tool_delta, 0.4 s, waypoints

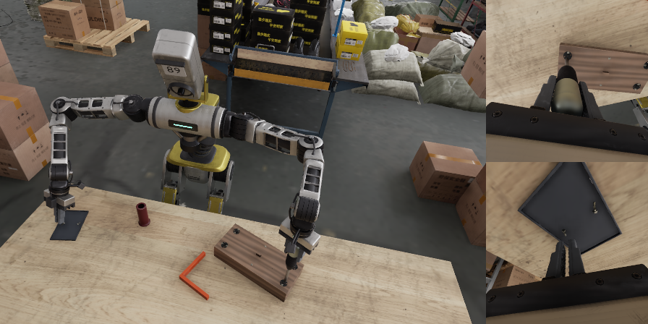R -658 1038 807, -14 94 -31, 90 -1 -44, 7. L 218 849 569, 0 100 0, -75 0 66, 36. Base. Camera 1077, 5 65 76, 100 -7 0

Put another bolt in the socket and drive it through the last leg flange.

R506499519500500499501 L499517501511501500490 B500500500
